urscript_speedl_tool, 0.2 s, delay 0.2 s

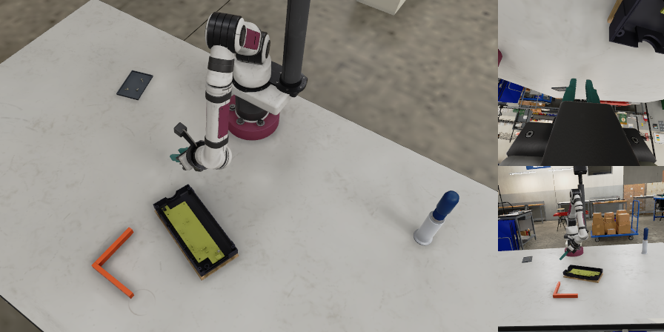R -195 1008 727, -49 70 52, -72 1 -69, 18. Camera 1086, 0 83 56, 100 0 0

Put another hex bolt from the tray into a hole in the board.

speedl(in_tool([-0.130, -0.006, 0.117, 0.63, 0.39, 0.80]), a=5)
rq_move(198)
